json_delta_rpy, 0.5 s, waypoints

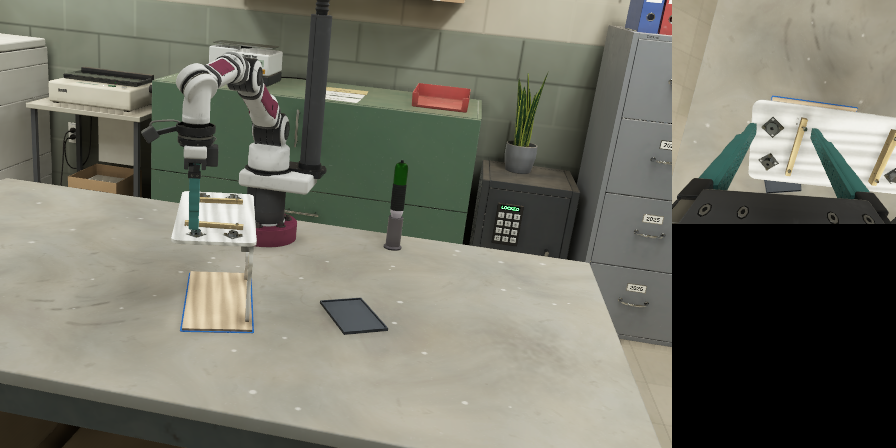R 535 5 222, 0 0 -100, -94 -35 0, 79. Camera 1778 473 669, -94 -15 -32, -19 98 9

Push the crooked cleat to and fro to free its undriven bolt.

{"arm": {"position": {"x": 0.0, "y": 0.0, "z": -8.0}, "rotation": {"roll": 0.0, "pitch": 0.0, "yaw": 0.3}}}
